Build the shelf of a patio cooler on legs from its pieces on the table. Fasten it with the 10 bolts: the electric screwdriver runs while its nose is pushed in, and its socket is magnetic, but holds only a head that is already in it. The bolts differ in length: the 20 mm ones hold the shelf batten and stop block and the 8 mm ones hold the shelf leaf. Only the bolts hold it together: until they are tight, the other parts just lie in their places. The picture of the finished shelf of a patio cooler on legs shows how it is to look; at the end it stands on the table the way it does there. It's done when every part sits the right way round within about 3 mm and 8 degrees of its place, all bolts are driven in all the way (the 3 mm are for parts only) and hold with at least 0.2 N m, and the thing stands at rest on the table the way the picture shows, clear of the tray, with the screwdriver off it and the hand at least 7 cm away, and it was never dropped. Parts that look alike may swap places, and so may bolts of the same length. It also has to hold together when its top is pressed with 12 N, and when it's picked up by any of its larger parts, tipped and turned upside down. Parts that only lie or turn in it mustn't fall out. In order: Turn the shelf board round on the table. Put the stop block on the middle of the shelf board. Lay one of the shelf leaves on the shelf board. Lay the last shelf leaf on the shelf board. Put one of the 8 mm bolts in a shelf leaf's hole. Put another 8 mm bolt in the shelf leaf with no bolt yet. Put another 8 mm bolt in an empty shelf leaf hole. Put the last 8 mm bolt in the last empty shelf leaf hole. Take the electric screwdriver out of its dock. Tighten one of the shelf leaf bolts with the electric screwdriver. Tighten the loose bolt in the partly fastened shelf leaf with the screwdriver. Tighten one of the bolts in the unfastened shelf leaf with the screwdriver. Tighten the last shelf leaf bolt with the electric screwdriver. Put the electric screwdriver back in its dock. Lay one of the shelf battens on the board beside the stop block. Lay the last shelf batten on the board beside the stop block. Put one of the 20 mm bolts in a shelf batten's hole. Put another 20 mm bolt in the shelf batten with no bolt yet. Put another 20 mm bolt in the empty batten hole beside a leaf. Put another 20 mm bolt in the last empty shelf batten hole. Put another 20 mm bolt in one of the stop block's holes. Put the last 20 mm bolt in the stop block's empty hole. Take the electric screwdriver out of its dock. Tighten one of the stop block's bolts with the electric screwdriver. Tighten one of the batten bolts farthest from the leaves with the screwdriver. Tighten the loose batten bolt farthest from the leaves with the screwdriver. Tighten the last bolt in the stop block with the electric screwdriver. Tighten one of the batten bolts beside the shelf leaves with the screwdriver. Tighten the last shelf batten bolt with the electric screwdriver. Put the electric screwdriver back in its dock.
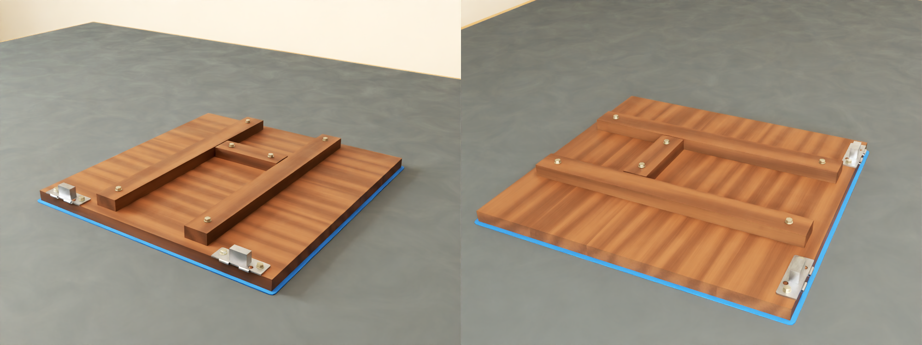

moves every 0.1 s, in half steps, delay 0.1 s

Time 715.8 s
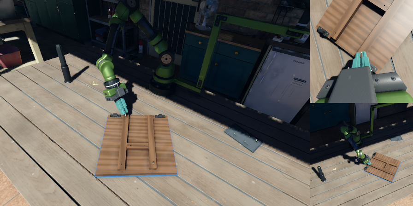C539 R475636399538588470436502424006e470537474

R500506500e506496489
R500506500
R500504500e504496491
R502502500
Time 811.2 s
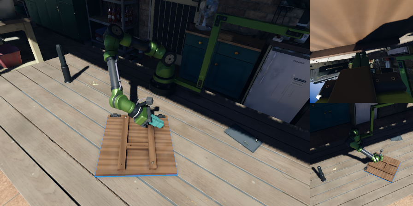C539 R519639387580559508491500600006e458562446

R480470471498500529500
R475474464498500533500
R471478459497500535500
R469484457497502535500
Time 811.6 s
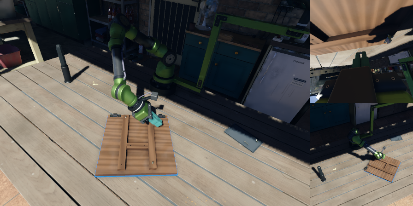C539 R515632381566575507490499600006e467550444

R469488455497502535500
R468492453495500536500e538482474
R466494454495500536500
R466494452497500535500
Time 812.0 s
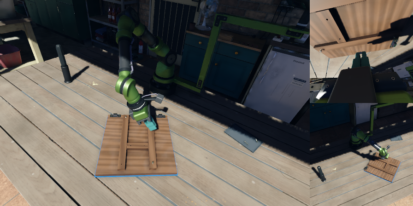C539 R509630373547588505491499600006e476543438

R466494450497500535500
R466496452497502535500
R466498452494502534500
R468500453494500534500
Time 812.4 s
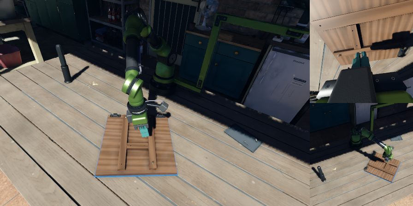C539 R501628362522598503491499600006e485542431

R468502453497500535500
R468502453497500535500
R468502453497500535500
R470504453497500535500
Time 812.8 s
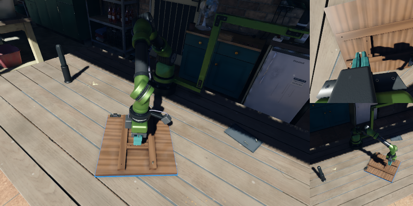C539 R493629350492600500492499600006e494544423

R473508454497500535500
R473510458496500533500
R475512464496500531500e525530471
R480518473497500525500
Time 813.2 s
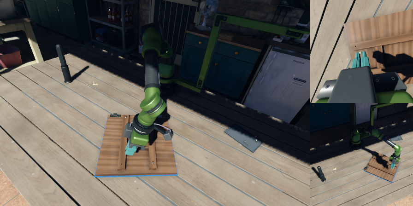C539 R487630341467594498493499600006e502549415

R488520482498500519500
R494516491498500511500
R497510496499500504500
hold
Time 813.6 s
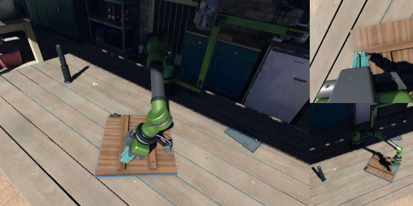C539 R484634336453588497493500600006e505554410

R500502500
hold
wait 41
R500504500502500502500
R500508500
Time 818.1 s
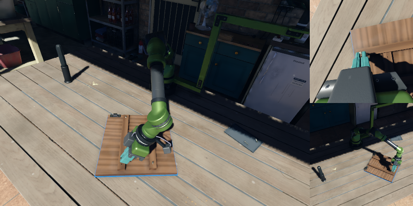C539 R483634336453588497493500600006e506554410

R500512500504502501500
R500514500504504501500
R500512500504502501500
R500508500
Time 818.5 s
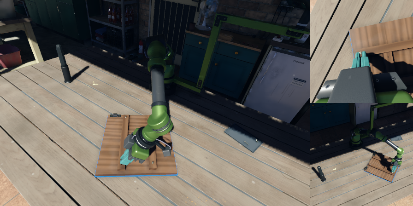C539 R483637336452588500494497600006e506557408

R500504500
R500504500
R498504500
hold
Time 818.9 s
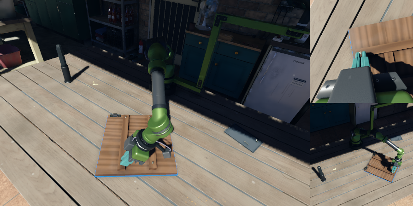C539 R483638336452588501494496600006e507558408

hold
R500502498
hold
R502502498
